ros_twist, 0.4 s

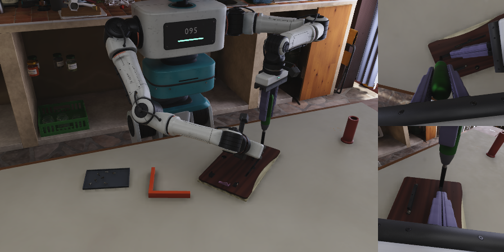R 425 143 43, -41 71 -57, 87 50 0, 0. L 396 186 161, 0 0 -100, 35 -94 0, 32. Base. Camera 1269 -531 774, -77 37 -52, 42 91 2

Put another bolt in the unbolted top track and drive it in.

right_twist: {linear: {x: 0.000, y: 0.000, z: 0.000}, angular: {x: 0.00, y: 0.00, z: 0.00}}
right_gripper: {position: 0.005}
left_twist: {linear: {x: -0.001, y: -0.001, z: 0.007}, angular: {x: 0.00, y: 0.00, z: 0.00}}
left_gripper: {position: 0.000}
cmd_vel: {linear: {x: 0.000, y: 0.000}, angular: {z: 0.000}}
